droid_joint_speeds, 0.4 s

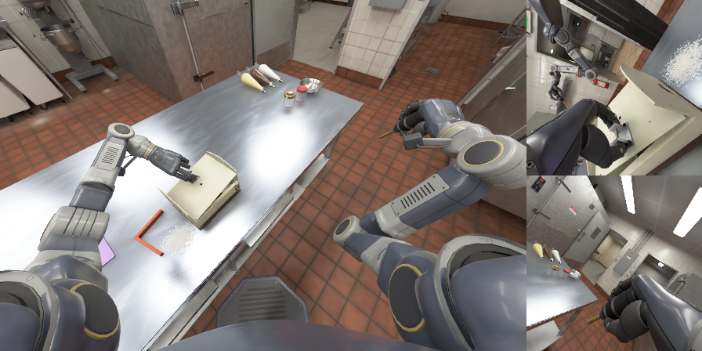R joints 24 36 23 124 23 -92 -22, 472 -420 370, 59 -15 -80, 77 -20 61, 27, tips 14 27 124, 24 69 125, 7 70 125, -10 43 56, -22 42 51. L joints 40 62 -56 41 100 -108 -139, 530 249 133, 22 -45 -86, 68 71 -20, 31, tips 16 -24 124, 23 -69 125, 8 -70 125, -10 -43 56, -22 -42 51. Torso joints 581. Base. Camera 109 -5 673, 59 -4 -81, -7 -100 0

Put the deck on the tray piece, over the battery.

[0.00, 0.00, 0.00, 0.00, 0.00, 0.00, 0.00, 0.87, 0.000, 0.000, 0.000, 0.000, 0.000, 0.000, 0.000, 0.000, 0.000, 0.000, 0.000, 0.000, 0.000, 0.000, 0.000, -0.22, 0.10, -0.08, -0.33, -0.10, -0.02, 0.05, 0.83, 0.000, 0.000, 0.000, 0.003, -0.002, 0.001, 0.000, 0.000, 0.000, 0.000, 0.000, 0.000, 0.000, 0.000, 0.000, 0.000, 0.000, 0.000, 0.000]
